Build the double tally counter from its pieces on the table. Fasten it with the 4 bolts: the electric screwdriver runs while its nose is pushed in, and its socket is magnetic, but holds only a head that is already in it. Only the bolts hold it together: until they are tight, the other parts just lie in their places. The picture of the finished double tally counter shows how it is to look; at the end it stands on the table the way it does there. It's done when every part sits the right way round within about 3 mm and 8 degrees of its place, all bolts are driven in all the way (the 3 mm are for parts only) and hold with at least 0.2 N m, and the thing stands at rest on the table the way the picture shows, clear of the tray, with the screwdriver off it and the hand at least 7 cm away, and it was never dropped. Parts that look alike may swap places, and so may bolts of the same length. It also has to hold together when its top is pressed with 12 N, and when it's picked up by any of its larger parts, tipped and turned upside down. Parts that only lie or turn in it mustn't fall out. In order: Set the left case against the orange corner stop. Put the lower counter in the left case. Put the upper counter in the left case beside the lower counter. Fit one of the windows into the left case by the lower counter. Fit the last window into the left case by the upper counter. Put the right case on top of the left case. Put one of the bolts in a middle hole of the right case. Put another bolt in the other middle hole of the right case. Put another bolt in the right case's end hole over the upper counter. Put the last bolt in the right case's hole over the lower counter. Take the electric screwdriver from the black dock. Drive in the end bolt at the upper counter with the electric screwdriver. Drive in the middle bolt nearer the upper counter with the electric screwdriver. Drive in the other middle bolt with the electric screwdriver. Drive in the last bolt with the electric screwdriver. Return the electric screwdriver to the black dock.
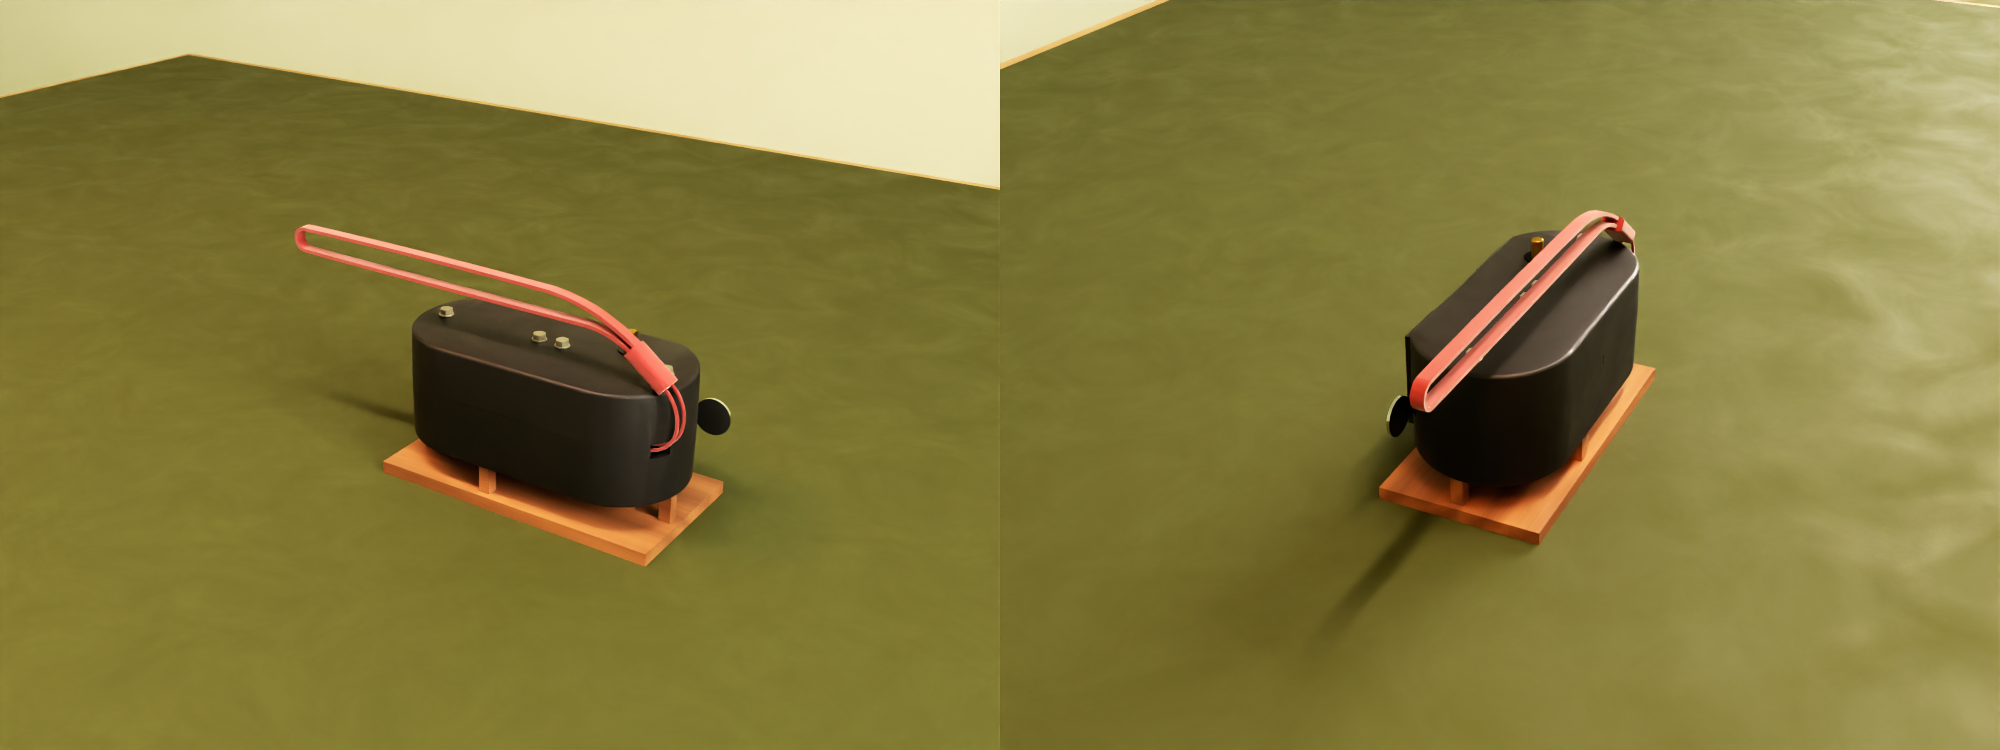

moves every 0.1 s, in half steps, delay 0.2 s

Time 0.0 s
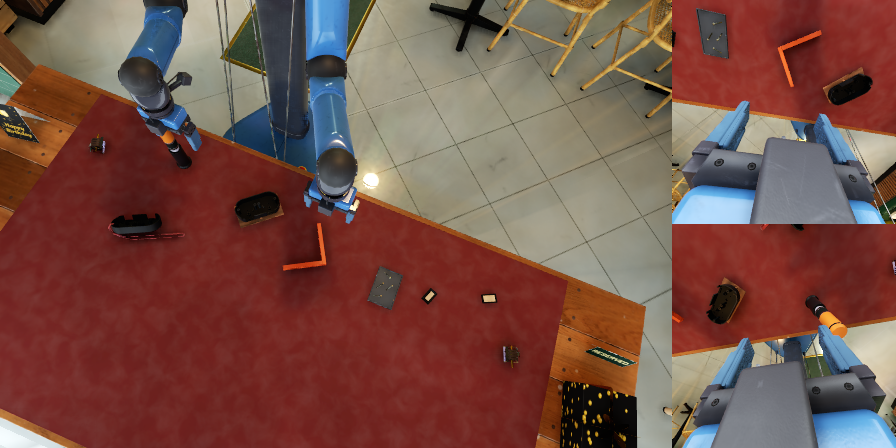C572 R416719375500600500407500537094e408685450 L513717329500600500407500537094e508683405

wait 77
R496502502 L496502502500502500500
R484506505498502502500 L488510506500506500500
R464512507494504502500 L476520511500510500500
R440520512492504504500 L459534518500518500500
R423526517490506504500 L445544524500524500497
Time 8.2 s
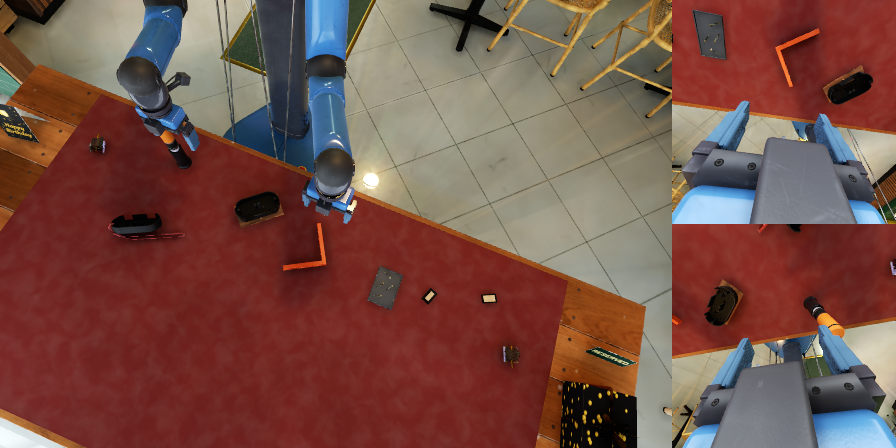C572 R413720375499600499407499537094e408686451 L511719330500600501408499539094e507683406

R415528519488506506500 L437550530500528500500
R415530519488506506500 L435550531498528500495
R417530517488508506500 L439550528498528500505
R415532515488508506500 L441552528500530500500
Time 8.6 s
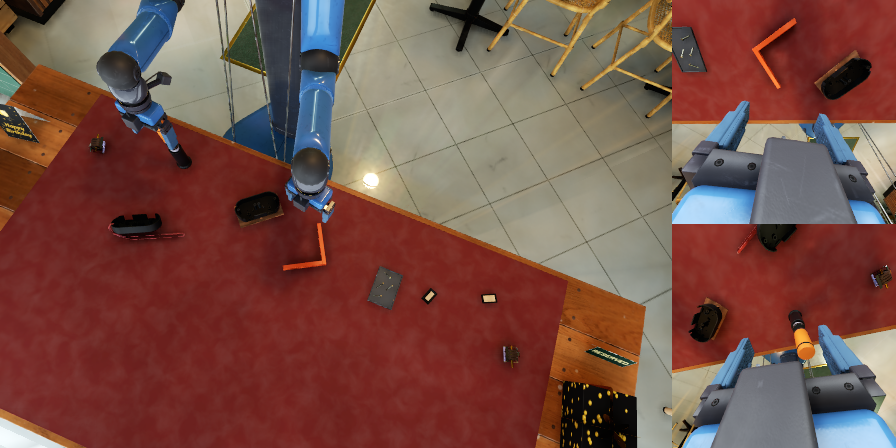C572 R396726379495600491409499541094e404688460 L499729335500600501417500556090e504686412

R415534515488508508500 L437552528500530500500
R415532515488508508500 L435552529498528502500
R413530517488506506500 L435554529498528502500
R411530519488506506500 L435552529500528500497
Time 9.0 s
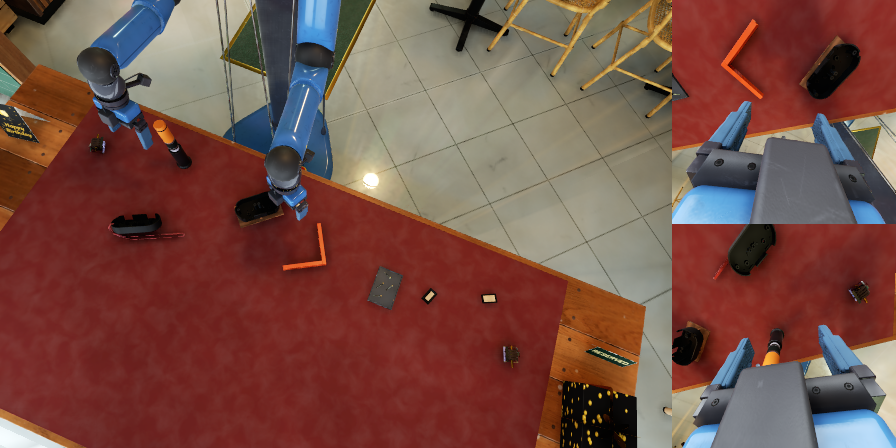C572 R378733383490598483412499547094e402690468 L485740342501600500432500573089e501688419

R409530521488508508500 L435552528500528500507
R413530519488508508500 L437550526500528500500
R417530517488506506500 L441548526500528500500
R427528515490506506500 L449540522500524502500
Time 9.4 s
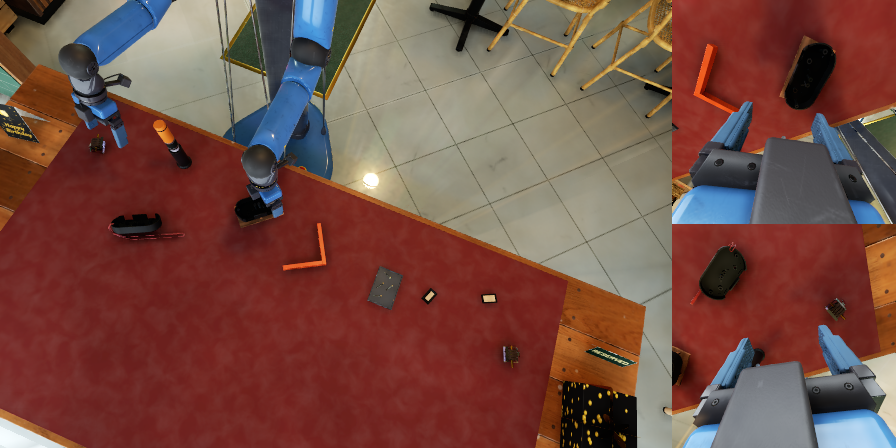C572 R358740387484596475414499551094e401690473 L470752348501600500449501586086e498688423

R448518512492504504500 L463530515500516502500
R470508507494502502500 L478516507498510502500
R488502502498502502500 L492506502
L500502502500500500500
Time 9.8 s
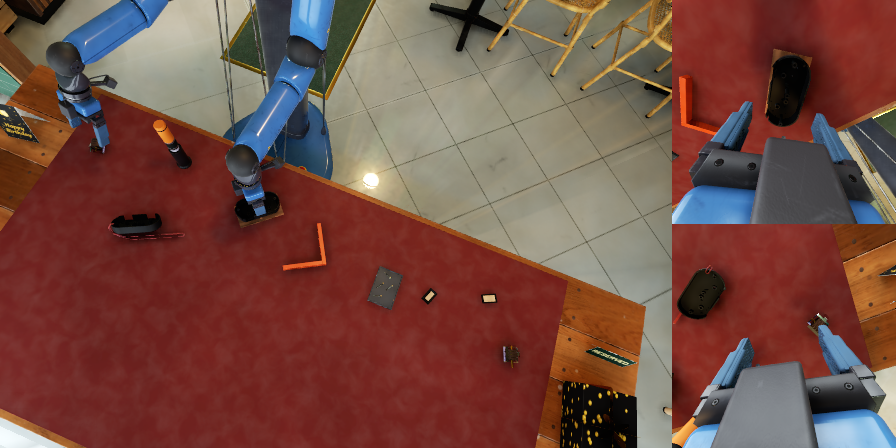C572 R344745390481593469416501554094e400690474 L460761352501600500463501593086e496688423

hold
R500500500 L500498500
hold
hold
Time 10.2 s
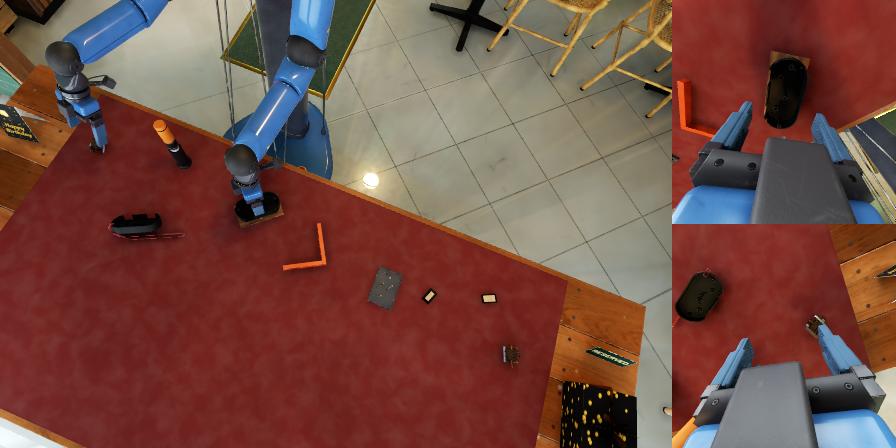C572 R343745390480593469416500555094e400690474 L460761352500600499464501593086e495688423

hold
hold
hold
hold
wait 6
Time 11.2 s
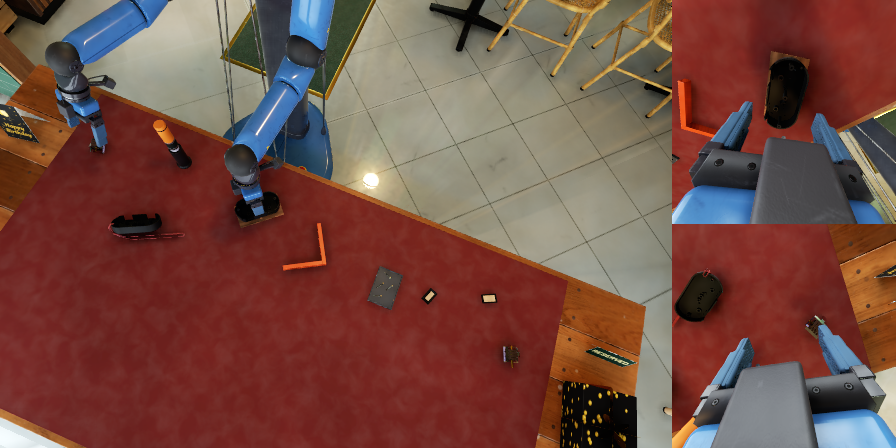C572 R343745390480593469416500555094e400690474 L460761352500600499464501593086e495688423

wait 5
L500500500
L500506500
L500516500
L500528500
L500538500500500502500
L500540502
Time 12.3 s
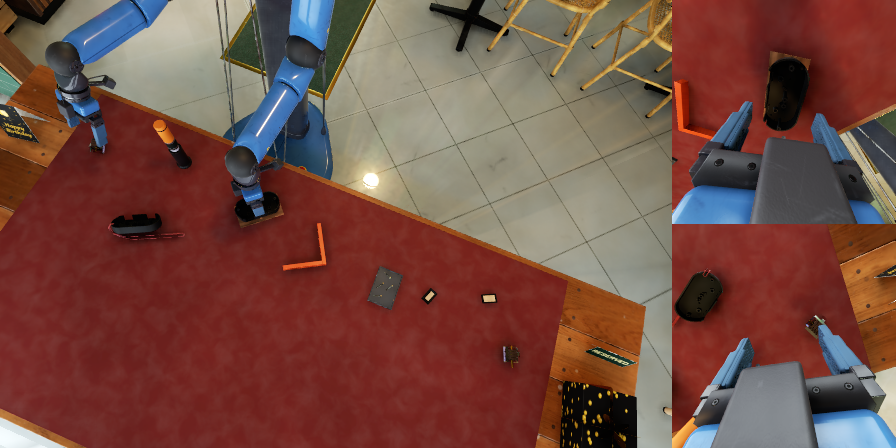C572 R343745390480593469416500555094e400690474 L460764352500600499464501593086e495688423

L500538502
L500538500
L500536500
L502528500
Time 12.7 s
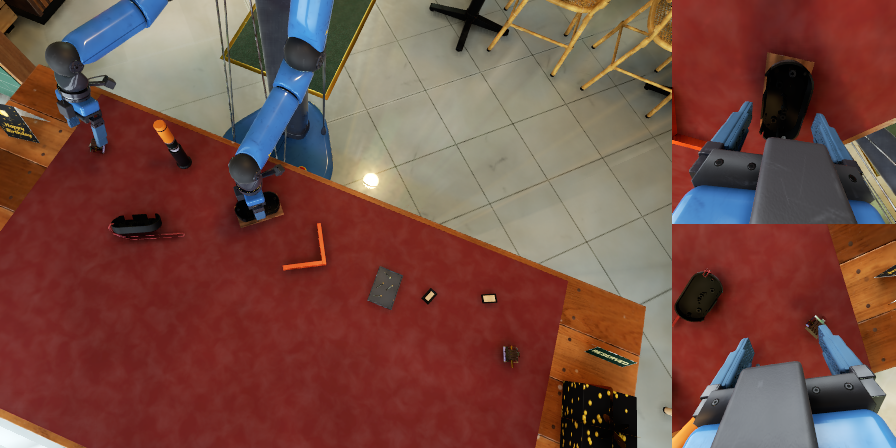C572 R343745390480593469416500555094e400690474 L460773353500600500464500593086e494688421

L502520500
L500514500
hold
L500502500
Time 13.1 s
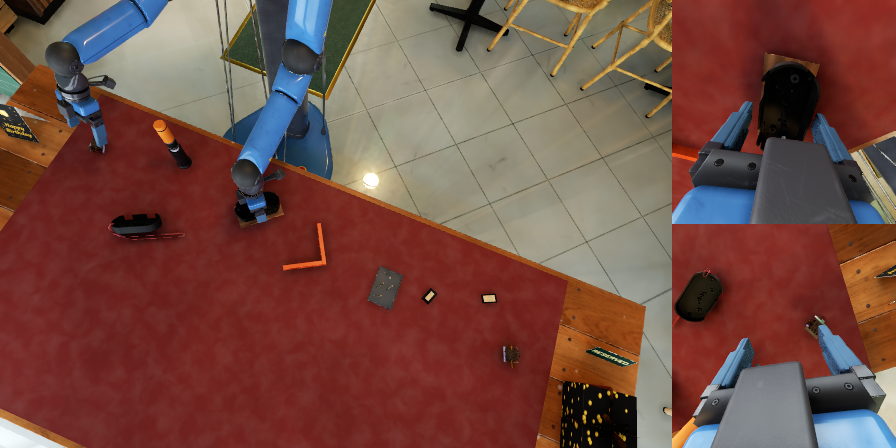C572 R343745390480593469416500555094e400690474 L460779352500600500464500593086e493687418

L500500500498500500460
L500500500500500500460
L500500502500500500460
hold
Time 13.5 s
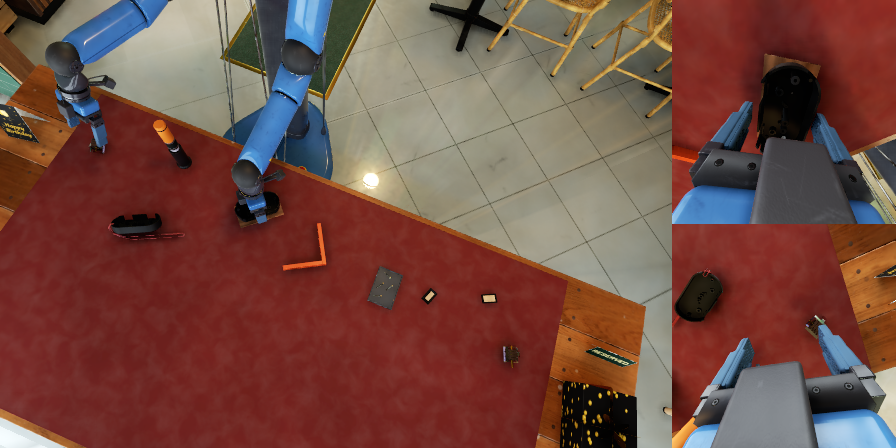C572 R343745390480593469416500555094e400690474 L460779352500600499464501593086e493687418

L500498500500500500460
L500498500500500500490
L500500500500500500490
L500500500500500500490
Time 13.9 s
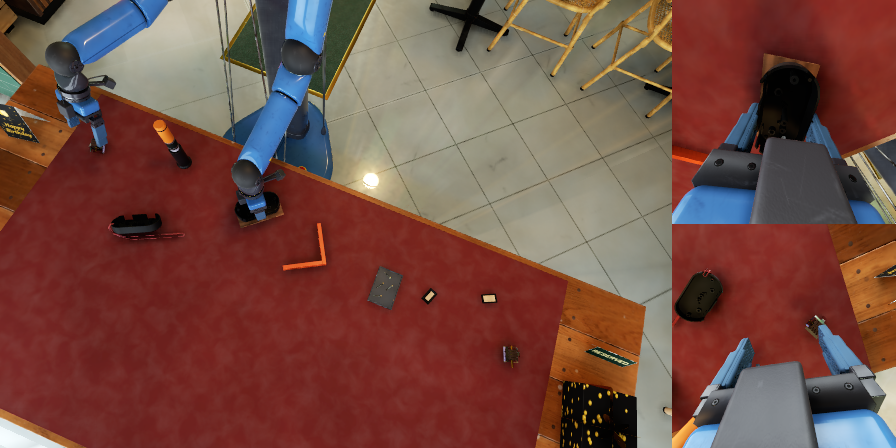C572 R343745390480593469416500555094e400690474 L460779352500600499464501593066e493687418

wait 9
L500498500
L500496500
L500490500
L500480500
L500472502
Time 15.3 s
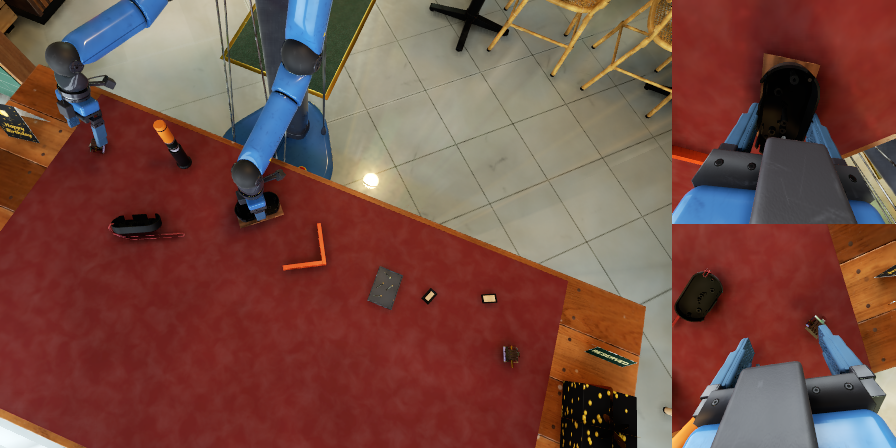C572 R343745390480593469416500555094e400690474 L460779352500600499464501593066e493687418

L500464502
L500464500
L500472500
L500482500
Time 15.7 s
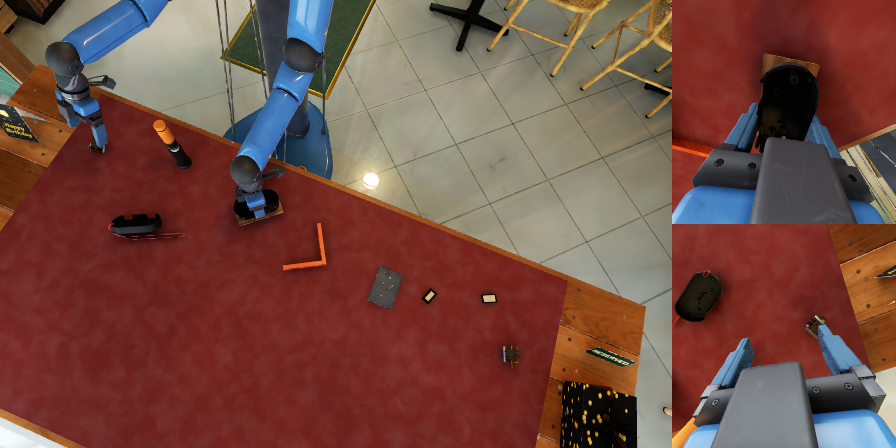C572 R343745390480593469416500555094e400690474 L460773352500600499464501593066e494687420

hold
L500498500
hold
hold
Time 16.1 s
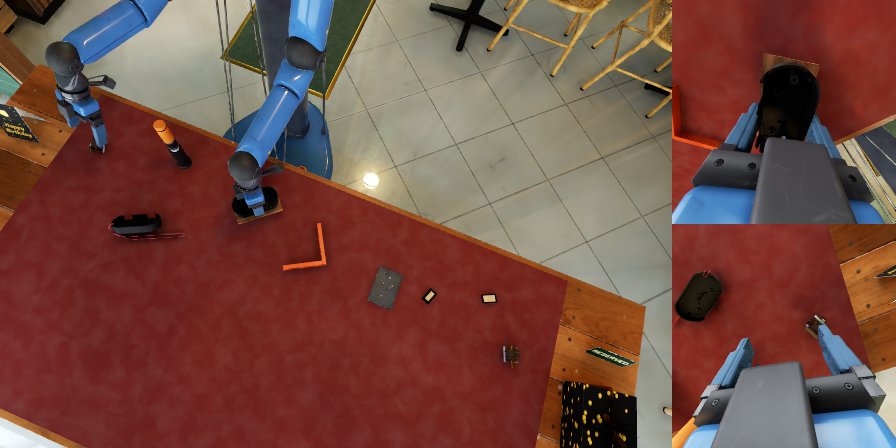C572 R343745390480593469416500555094e400690474 L460769352500600499464501593066e495688422

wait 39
L502500500500496500500
L504500498500490500500
L506500494500480500500
L508500494500472500500
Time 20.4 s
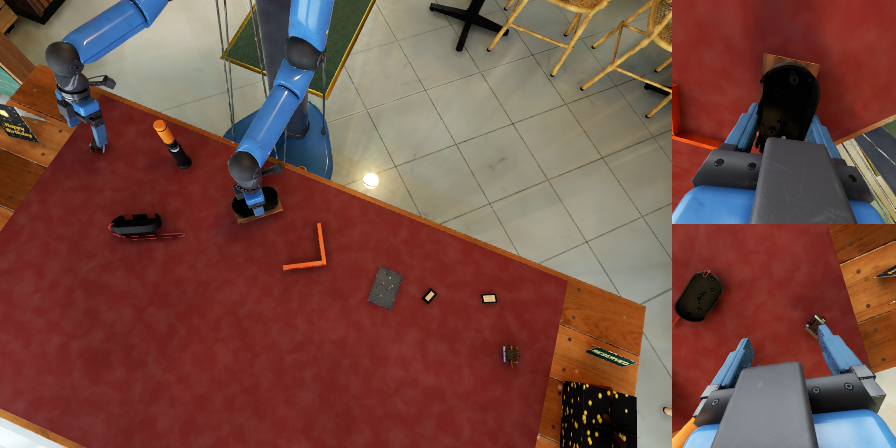C572 R343745390480593469416500555094e400690474 L460769352500600499463501593066e495688422

L508500494500468500500
L508500492500466500500
L508500492500464500500
L510500494500464500500
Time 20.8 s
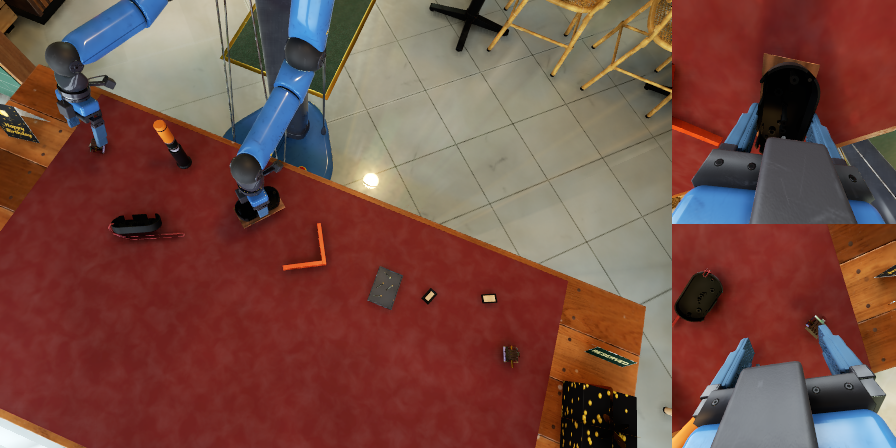C572 R343745390480593469416500555094e400690474 L461770351500600499446500584066e495688421

L510500494500466500500
L510500492500466500500
L508500492500466500500
L508500494500466500500
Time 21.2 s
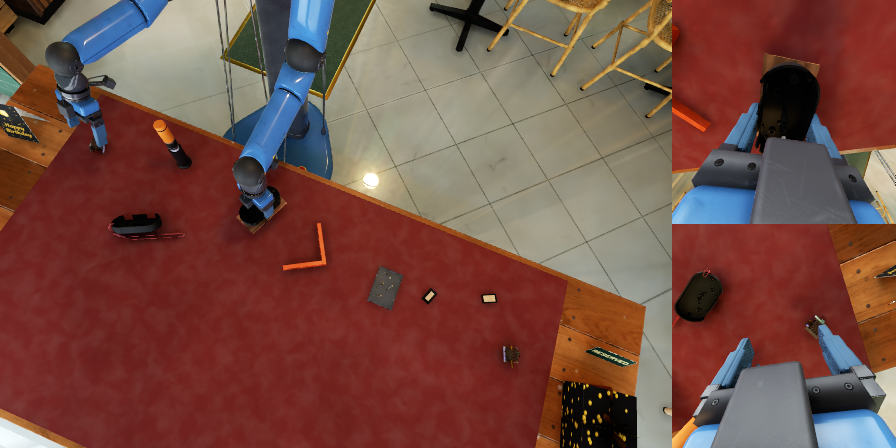C572 R343745390480593469416500555094e400690474 L463770349500600499425500566066e495687420

L508500494500466500500
L508500494500464500500
L508500494500464500500
L510500494500466500500
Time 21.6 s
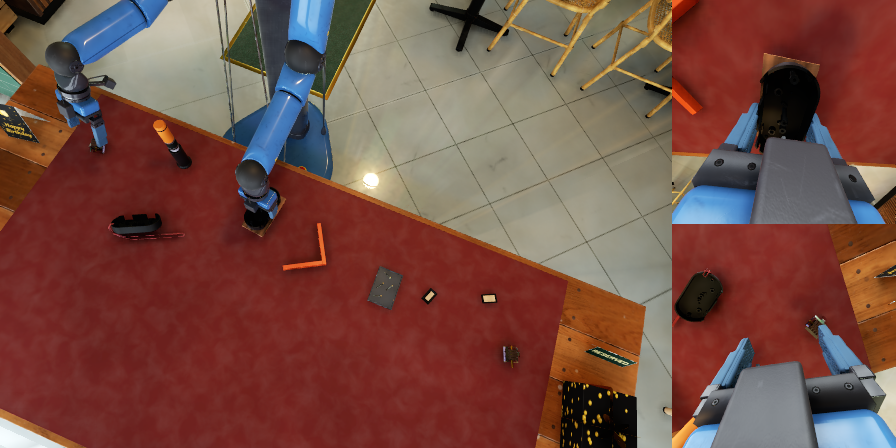C572 R343745390480593469416500555094e400690474 L465770348500600500410500544066e495687418

L510500492500466500500
L508500492500466500500
L508500494498466500500
L508500494498466500500
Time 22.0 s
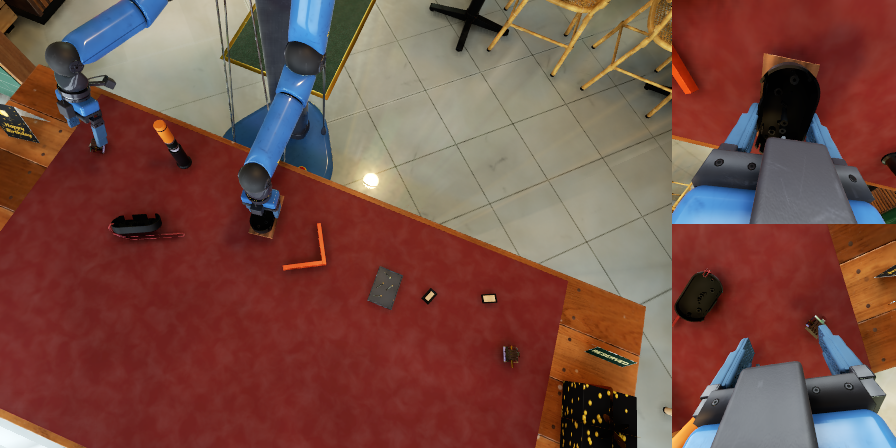C572 R343745390480593469416500555094e400690474 L467770346500600500402500518066e495687417

L508502494500466502500
L510500492500464502500
L510500492500464500500
L508498492500466500500
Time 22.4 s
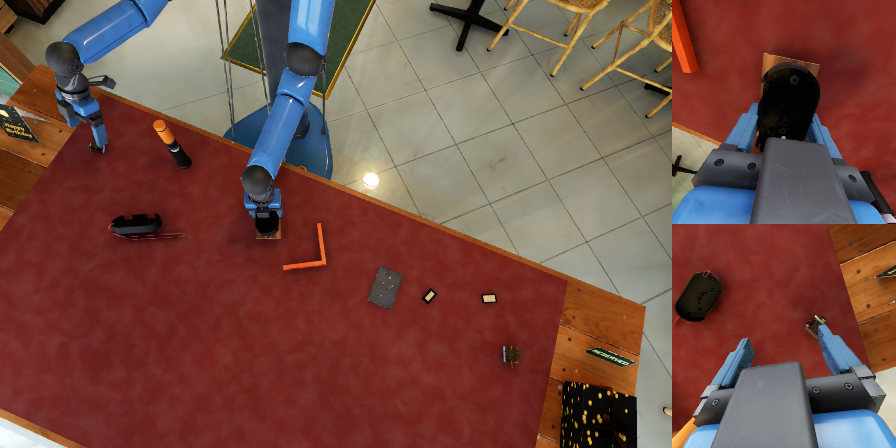C572 R343745390480593469416500555094e400690474 L469771344500600499400500491066e495686416

L508498494500466500500
L510500494500466500500
L510502494500466500500
L508500494500464500500
